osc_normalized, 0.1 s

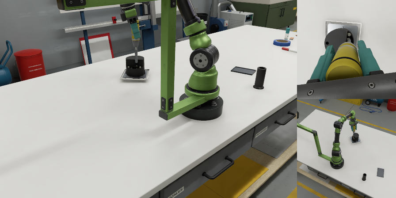R 421 -18 989, -12 -21 -97, -86 52 -1, 41. Camera -573 751 1269, 69 -58 -44, -65 -76 -2

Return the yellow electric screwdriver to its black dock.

[-0.032, -0.036, 0.043, 0.047, 0.005, -0.038, 0.34]
